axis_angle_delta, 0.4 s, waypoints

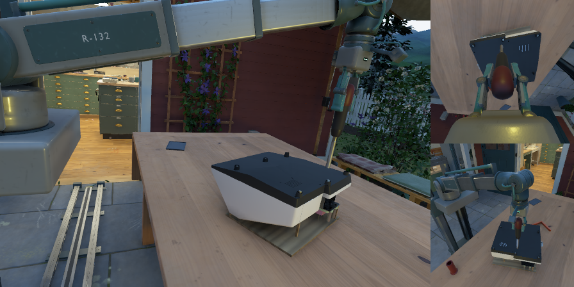R 779 -93 1118, -1 1 -100, -96 -27 0, 33. Base. Camera 261 -583 1163, 35 90 -26, 94 -33 10

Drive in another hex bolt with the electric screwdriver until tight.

position: -0.5 -0.2 0.0; rotation: -0.42 0.85 0.33 0.1; gripper: 1.5
base: 0.0 0.0 0.0
